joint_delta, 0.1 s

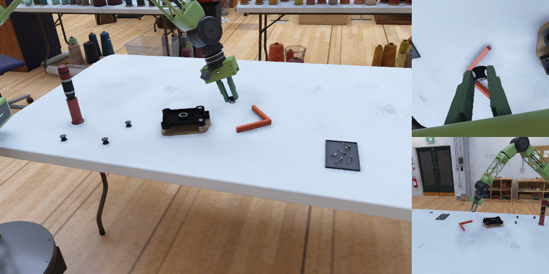R joints -9 48 92 152 -24 -40, 1003 108 116, 33 -14 -93, -90 26 -36, 21. Torso joints 616. Base. Camera 946 -993 653, -3 85 -52, 100 0 -7

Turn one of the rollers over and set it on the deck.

R499471587489617579490 B500500500
